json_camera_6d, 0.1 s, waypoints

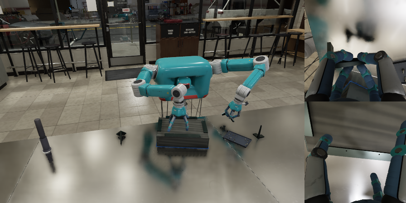R 155 137 1164, 5 90 44, 73 27 -63, 107, tips 0 -62 127, 93 0 112, 0 58 128, -92 0 112. L 546 105 1382, -15 79 59, 89 38 -28, 15, tips 0 15 121, 15 0 120, 0 -14 120, -13 0 120. Base. Camera 793, -3 -89 -45
{"right": {"position": [0.155, 0.137, 1.164], "rotation": [0.680, -0.350, 0.644, 0.732, 0.269, -0.627], "gripper": 0.107, "thumb": [0.000, -0.062, 0.127], "index": [0.093, 0.000, 0.112], "middle": [0.000, 0.058, 0.128], "ring": [-0.092, 0.000, 0.112]}, "left": {"position": [0.546, 0.105, 1.382], "rotation": [0.440, -0.481, 0.759, 0.885, 0.375, -0.275], "gripper": 0.015, "thumb": [0.000, 0.015, 0.121], "index": [0.015, 0.000, 0.120], "middle": [0.000, -0.014, 0.120], "ring": [-0.013, 0.000, 0.120]}, "base": [0.000, 0.000, 0.000]}

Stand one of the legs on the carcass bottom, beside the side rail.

{"right": {"position": [0.179, 0.119, 1.175], "rotation": [0.512, -0.393, 0.764, 0.854, 0.130, -0.504], "gripper": 0.084, "thumb": [0.000, -0.054, 0.128], "index": [0.086, 0.000, 0.117], "middle": [0.000, 0.045, 0.129], "ring": [-0.087, 0.000, 0.116]}, "left": {"position": [0.536, 0.099, 1.376], "rotation": [0.609, -0.335, 0.719, 0.743, 0.557, -0.371], "gripper": 0.000, "thumb": [0.001, 0.011, 0.119], "index": [0.003, -0.002, 0.114], "middle": [0.002, -0.004, 0.114], "ring": [-0.007, -0.002, 0.118]}, "base": [-0.001, 0.000, 0.000]}
